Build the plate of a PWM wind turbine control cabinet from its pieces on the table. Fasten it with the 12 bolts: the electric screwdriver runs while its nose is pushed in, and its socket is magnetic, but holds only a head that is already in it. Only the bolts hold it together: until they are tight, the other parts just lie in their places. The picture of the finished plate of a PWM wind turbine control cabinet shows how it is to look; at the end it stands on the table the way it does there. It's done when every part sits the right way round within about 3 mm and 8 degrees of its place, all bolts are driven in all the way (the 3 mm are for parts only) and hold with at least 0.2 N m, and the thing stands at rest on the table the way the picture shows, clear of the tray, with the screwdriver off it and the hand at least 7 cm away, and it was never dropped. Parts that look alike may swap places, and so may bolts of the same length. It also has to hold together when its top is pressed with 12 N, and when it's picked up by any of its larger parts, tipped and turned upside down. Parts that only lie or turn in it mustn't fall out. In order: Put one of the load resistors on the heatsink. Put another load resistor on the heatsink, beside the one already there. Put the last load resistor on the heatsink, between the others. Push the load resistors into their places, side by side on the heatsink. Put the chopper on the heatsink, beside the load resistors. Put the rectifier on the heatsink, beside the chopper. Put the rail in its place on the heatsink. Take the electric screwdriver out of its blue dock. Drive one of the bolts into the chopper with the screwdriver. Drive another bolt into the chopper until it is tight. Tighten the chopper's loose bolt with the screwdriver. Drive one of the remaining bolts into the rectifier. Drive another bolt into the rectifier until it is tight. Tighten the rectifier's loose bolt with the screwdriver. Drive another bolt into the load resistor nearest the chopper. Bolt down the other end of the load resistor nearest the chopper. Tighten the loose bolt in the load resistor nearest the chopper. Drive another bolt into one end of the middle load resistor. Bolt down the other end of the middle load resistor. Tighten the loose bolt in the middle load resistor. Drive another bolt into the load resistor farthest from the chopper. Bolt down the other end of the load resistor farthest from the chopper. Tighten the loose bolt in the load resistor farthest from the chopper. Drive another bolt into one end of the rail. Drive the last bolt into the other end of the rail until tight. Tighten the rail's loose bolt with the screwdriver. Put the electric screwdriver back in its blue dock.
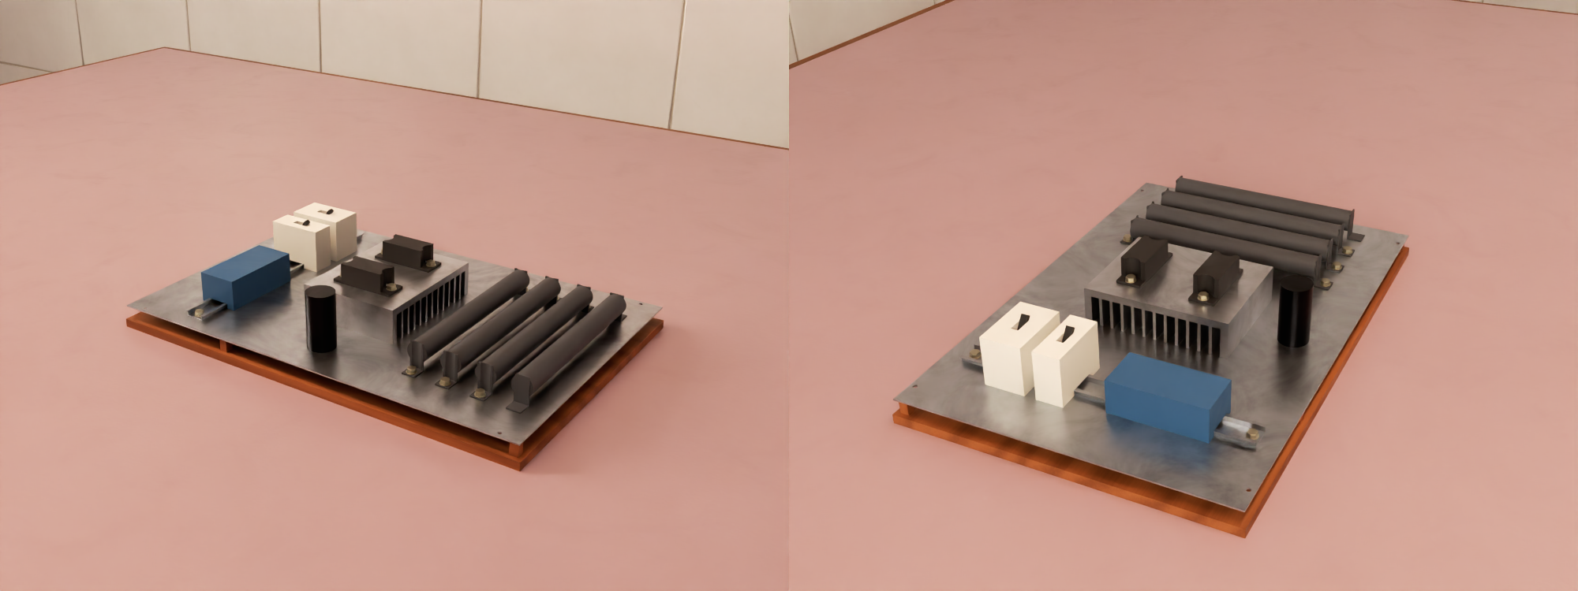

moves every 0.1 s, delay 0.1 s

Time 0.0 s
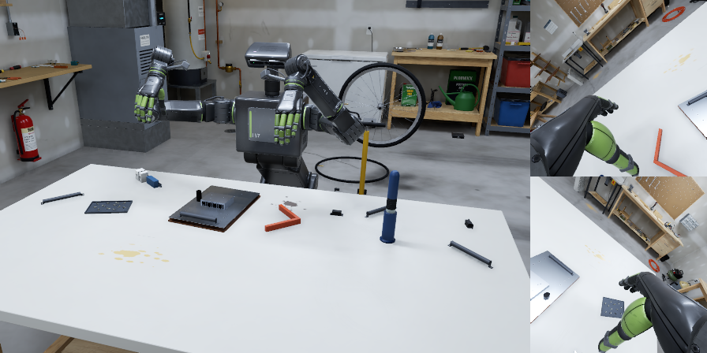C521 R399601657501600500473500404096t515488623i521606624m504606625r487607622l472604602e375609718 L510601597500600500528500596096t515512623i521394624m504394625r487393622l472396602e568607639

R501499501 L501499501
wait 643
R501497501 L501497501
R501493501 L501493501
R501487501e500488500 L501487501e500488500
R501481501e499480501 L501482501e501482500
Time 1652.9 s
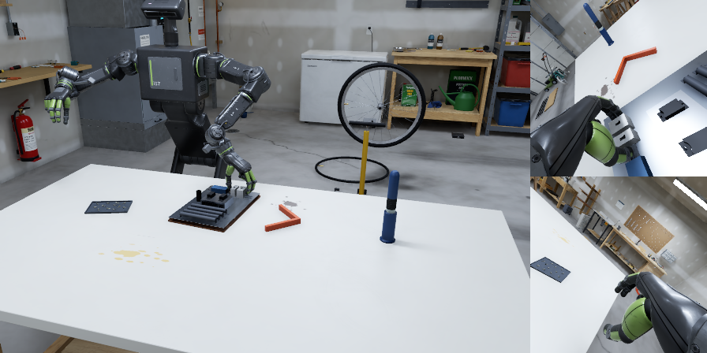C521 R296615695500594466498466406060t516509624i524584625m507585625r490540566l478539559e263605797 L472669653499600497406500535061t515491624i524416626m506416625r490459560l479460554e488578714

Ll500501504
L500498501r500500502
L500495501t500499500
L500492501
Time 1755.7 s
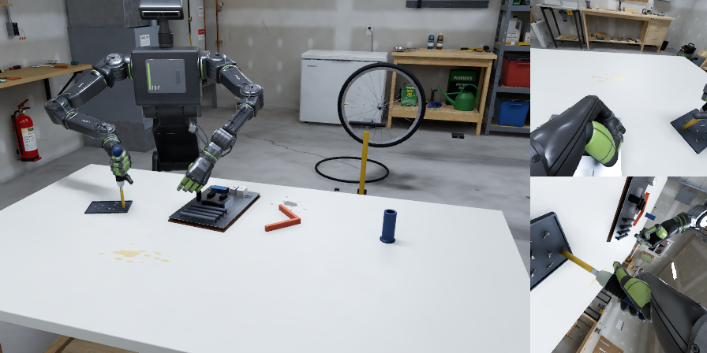C521 R364643618476531408597515479000t564597577i521538582m506535576r489536574l472542573e291607707 L423656621438577513507490599000t521456580i517453624m506456574r490460566l478462560e483593707

R496499499500516500500
R496499500500517500500
R496499501500517500500i500499496m500501495l500500498e518509492
R496499501500517501500r500501495
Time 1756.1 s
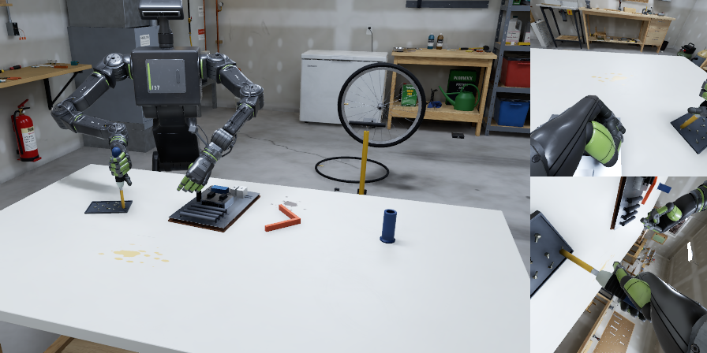C521 R362643618455532417589515457000t564597577i521538582m506535575r489536574l472542573e297612706 L423656621438577513507490599000t521456580i517453624m506456574r490460566l478462560e482593707

R496499501499517501500
R497498501499517500500
R497499502500517500500
R497499503500517500500l500500498
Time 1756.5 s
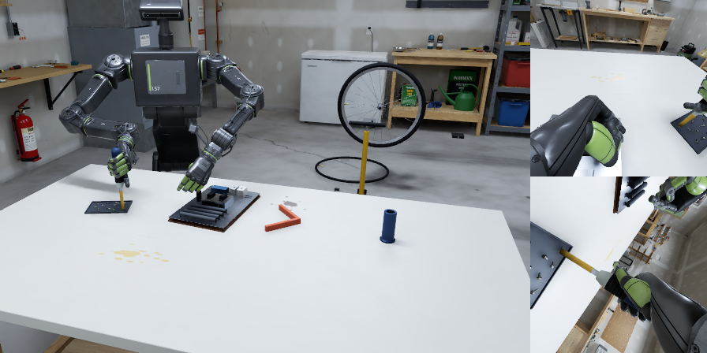C521 R359643618435532431575515436000t564597577i521537581m506535575r489536574l472541573e306615703 L423656621438577513507490599000t521456580i517453624m506456574r490460566l478462560e483594707

R497499503500517500500i500499496
R498499502499517500500m499501495
R499499502499517501500
R499499503500516501500
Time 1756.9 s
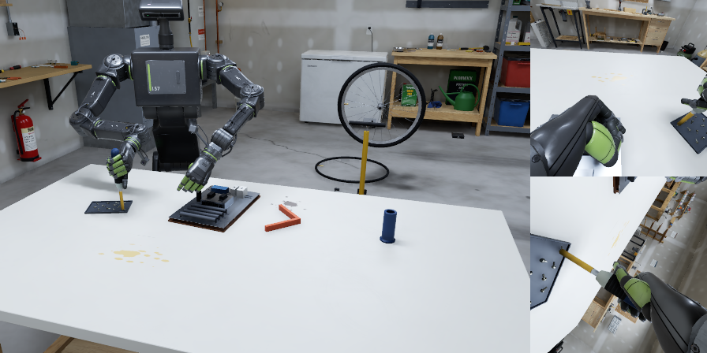C521 R358643620420531450557515419000t564597577i521537581m505535575r489536574l472541572e316618701 L423656621438577513507490599000t521456580i517453624m506456574r490460566l478462560e483594707

R499499503500515500500m500501495
R499499502500513500500
hold
R500499502499502500500i500499496
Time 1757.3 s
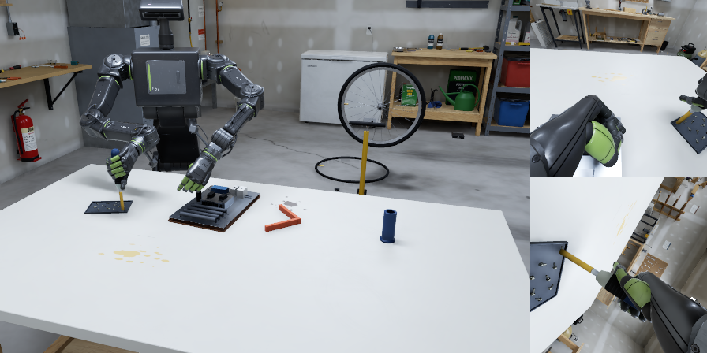C521 R357643621411531467539516409000t564597577i521537581m505535575r489536573l472541572e327618699 L423656621438577513507490599000t521456580i517453624m506456574r490460566l478462560e483594707

hold
R499499501
Rm500501495
hold
hold
hold
hold
Rl500500498
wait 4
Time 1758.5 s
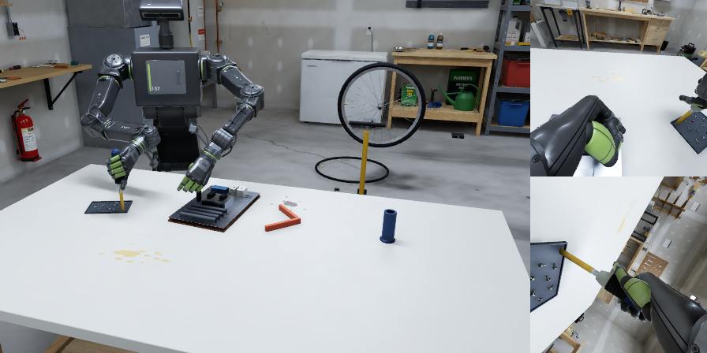C521 R357643622411531468538515409000t564597577i521537581m505534574r489536573l472541572e328618699 L423656621438577513507490599000t521456580i517453624m506456574r490460566l478462560e483594707

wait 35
R501498501500502500500
R502497501500504500500
R502497500
R501497499
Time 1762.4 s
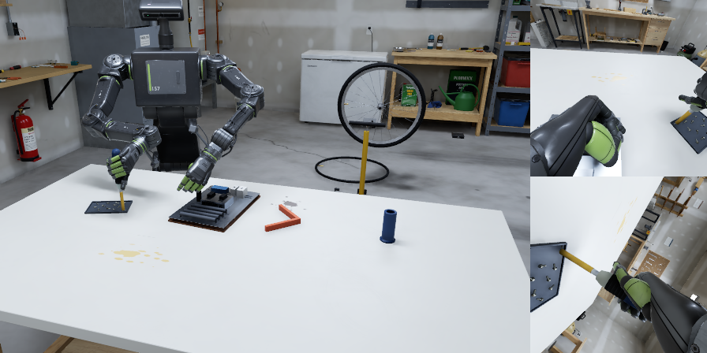C521 R358643622410531470536516408000t564597577i521537581m505534574r489536573l472541572e330618698 L423656621438577513507490599000t521456580i517453624m506456574r490460566l478462560e483594707

R501497499
hold
hold
R499498500
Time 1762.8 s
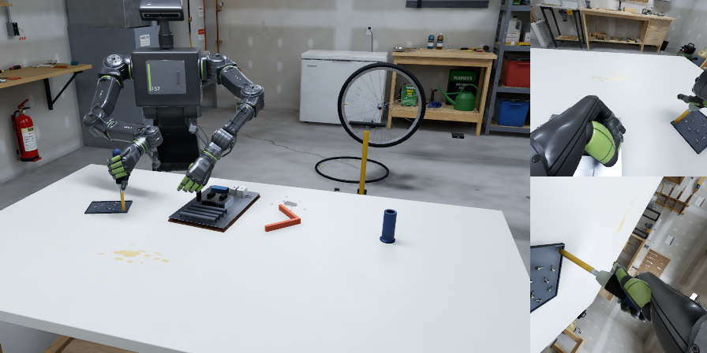C521 R359643621409531471535516408000t564597577i521537581m505534574r489536573l472541572e331617698 L423656621438577513507490599000t521456580i517453624m506456574r490460566l478462560e483594707

hold
R499498501
hold
R499497502
R499496502
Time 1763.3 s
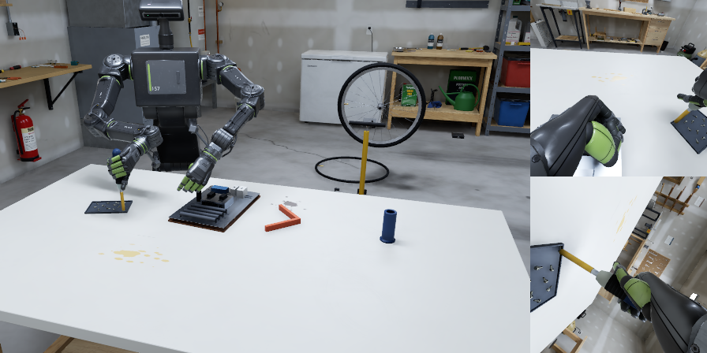C521 R358642621409531471535515408000t564597577i521537581m505534574r489536573l472541572e331617698 L423656621438577513507490599000t521456580i517453624m506456574r490460566l478462560e483594707

R499494502
R499493501
R499491501
R499491501
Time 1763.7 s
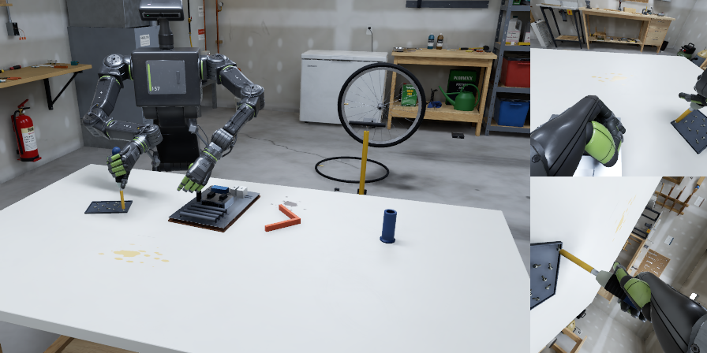C521 R358641621409531471535515408000t564597577i521537581m505534574r489536573l472541572e331617698 L423656621438577513507490599000t521456580i517453624m506456574r490460566l478462560e483594707

R499492501
R499495501
hold
hold
